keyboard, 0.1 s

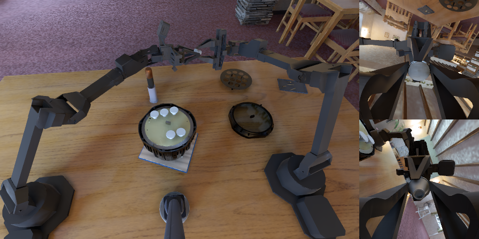R 71 363 586, -96 -7 -27, -1 -95 30, 31. L 61 362 582, 96 7 28, -29 30 91, 31. Head -6 54. Camera 659, 0 81 59, 100 0 0

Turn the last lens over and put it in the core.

R> z15 L> x2
